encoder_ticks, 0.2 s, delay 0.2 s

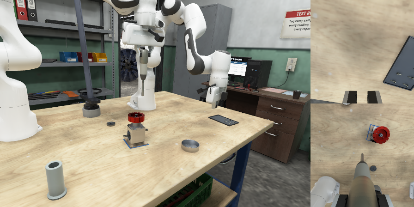R joints 8 -2 48 115 2 67 55, 366 94 369, 0 0 -100, 0 -100 0, 37. L joints -72 19 55 142 -31 31 21, 519 464 116, 0 -1 -100, -21 98 -1, 14. Camera 1004 -402 389, -71 64 -28, 66 75 5
2137,2022,2589,3355,2071,2806,2669,37,1233,2270,2673,3658,1693,2402,2290,14

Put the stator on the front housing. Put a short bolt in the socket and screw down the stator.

2137,2022,2589,3353,2070,2809,2669,0,1316,2307,2531,3606,1683,2386,2537,14
